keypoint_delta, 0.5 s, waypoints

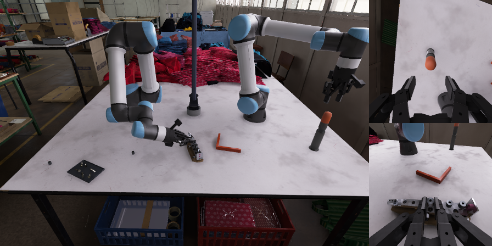R 15 612 841, 86 42 29, 31 0 -95, 15. L 692 392 851, 0 100 0, -97 0 -23, 60. Camera 686, -1 52 85, 100 1 0

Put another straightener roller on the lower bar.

R500511500501500496499500504 L500500500
